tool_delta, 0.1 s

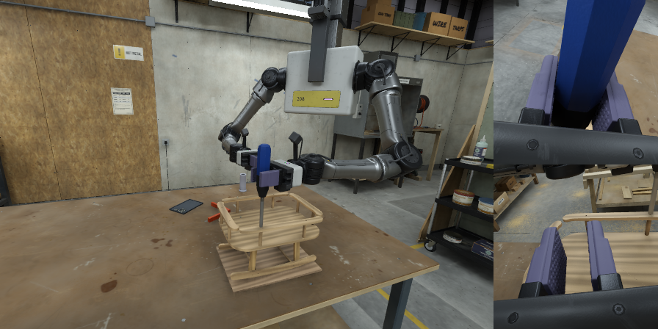R 59 204 824, 53 0 -85, -85 0 -53, 22. L 38 180 568, -87 0 -49, -49 0 87, 32. Base. Camera 519, 1 25 97, 100 -3 0

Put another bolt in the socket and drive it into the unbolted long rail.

R499500498502497496500 L516500500502500500489 B500500500
